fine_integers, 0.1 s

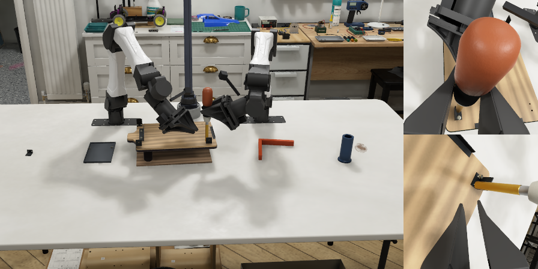R 386 8 118, 29 64 -71, 44 57 69, 16. L 407 43 202, -16 -87 -47, -99 16 2, 29. Camera 1876 -40 835, -90 5 -44, 5 100 0
38569,809,11765,8144,26987,11462,1634,40717,4313,20192,14121,-16424,8241,2924

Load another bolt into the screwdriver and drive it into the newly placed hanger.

38592,803,11764,8180,26989,11469,1634,40722,4309,20136,14121,-16424,8241,1898
